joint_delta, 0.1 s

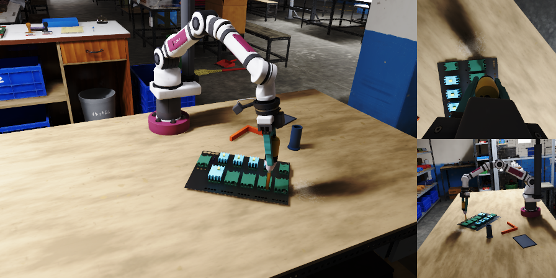R joints -11 52 62 -10 67 -54, 547 131 128, 14 14 -98, 68 -73 -1, 37. Camera 1222 -380 621, -80 37 -47, 41 91 2

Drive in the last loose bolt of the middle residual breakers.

R499500508502486505464
